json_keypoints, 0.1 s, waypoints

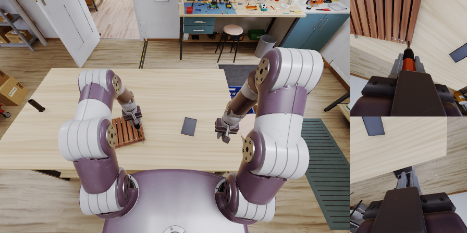R 352 -220 1054, -1 1 -100, -11 -99 -1, 12. L 463 245 977, -2 0 -100, 34 -94 -1, 31. Base. Camera 15 3 1730, 55 1 -83, 2 -100 0
{"right": {"points": [352.6, -221.2, 1173.6, 353.6, -204.6, 1053.7, 350.0, -236.3, 1053.6]}, "left": {"points": [464.8, 244.5, 1096.6, 471.4, 220.8, 976.5, 454.3, 268.5, 976.8]}, "base": [0.0, 0.0, 0.000]}

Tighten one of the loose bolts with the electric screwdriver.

{"right": {"points": [350.9, -221.9, 1174.6, 352.7, -205.3, 1054.7, 349.1, -236.9, 1054.5]}, "left": {"points": [464.4, 243.6, 1115.8, 465.9, 234.3, 995.8, 459.4, 253.2, 995.9]}}
